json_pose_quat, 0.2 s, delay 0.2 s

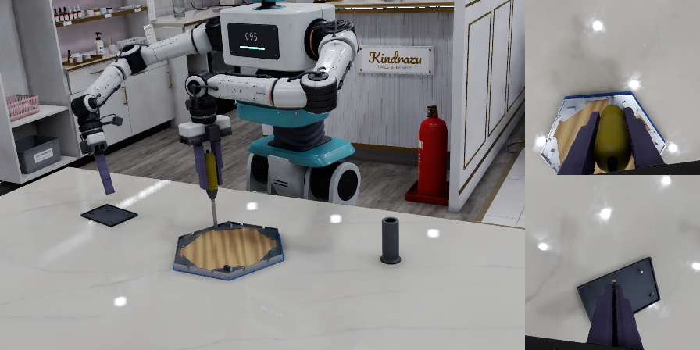R 524 -265 62, 7 36 -93, 37 86 36, 2. L 446 115 142, 0 0 -100, -99 16 0, 34. Base. Camera 1464 1358 721, -66 -68 -34, -70 71 -7
{"right": {"position": [0.524, -0.265, 0.062], "rotation": [0.002, -0.191, -0.963, -0.188], "gripper": 0.002}, "left": {"position": [0.446, 0.115, 0.142], "rotation": [0.002, -0.650, 0.760, 0.001], "gripper": 0.034}, "base": [0.000, 0.000, 0.000]}

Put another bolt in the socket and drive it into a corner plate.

{"right": {"position": [0.488, -0.260, 0.065], "rotation": [0.063, -0.347, -0.886, -0.301], "gripper": 0.000}, "left": {"position": [0.445, 0.115, 0.139], "rotation": [-0.001, -0.683, 0.730, -0.001], "gripper": 0.024}}
